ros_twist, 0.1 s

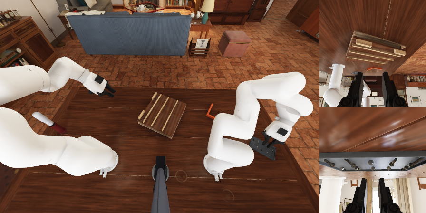R 180 -687 52, -61 46 -64, -60 -80 0, 18. L 414 328 250, 0 -64 -77, 100 0 0, 30. Camera -87 2 799, 59 2 -81, 3 -100 0

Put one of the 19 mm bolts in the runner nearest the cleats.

right_twist: {linear: {x: -0.040, y: 0.029, z: -0.043}, angular: {x: 0.01, y: 0.01, z: 0.08}}
right_gripper: {position: 0.019}
left_twist: {linear: {x: 0.000, y: 0.000, z: 0.000}, angular: {x: 0.00, y: 0.00, z: 0.00}}
left_gripper: {position: 0.030}
